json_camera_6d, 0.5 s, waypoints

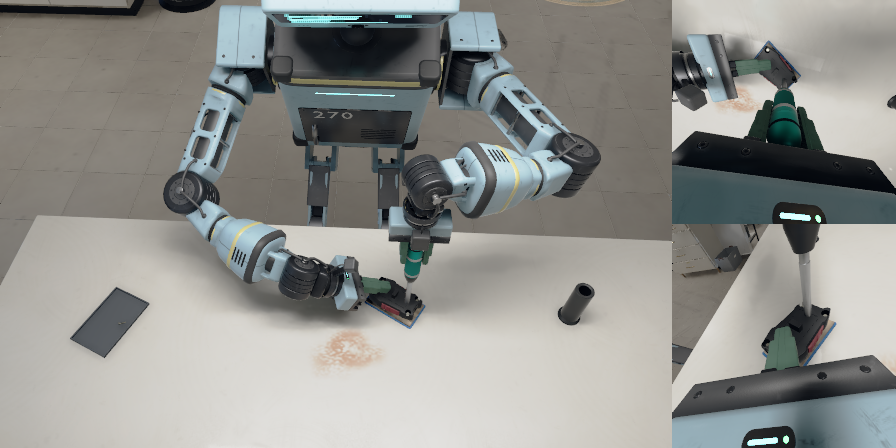R 106 139 1207, 87 15 46, 20 76 -62, 0. L 154 65 1072, 1 65 76, 100 4 -4, 32. Base. Camera 1073, 0 -63 -78
{"right": {"position": [0.106, 0.139, 1.207], "rotation": [0.442, -0.637, -0.631, 0.204, 0.757, -0.621], "gripper": 0.000}, "left": {"position": [0.154, 0.065, 1.072], "rotation": [0.057, -0.761, 0.646, 0.998, 0.037, -0.044], "gripper": 0.032}, "base": [0.000, 0.000, 0.000]}

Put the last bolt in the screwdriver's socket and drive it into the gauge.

{"right": {"position": [0.106, 0.143, 1.212], "rotation": [0.454, -0.633, -0.627, 0.204, 0.759, -0.618], "gripper": 0.000}, "left": {"position": [0.154, 0.060, 1.065], "rotation": [0.058, -0.765, 0.641, 0.998, 0.039, -0.043], "gripper": 0.000}, "base": [0.000, 0.000, 0.000]}
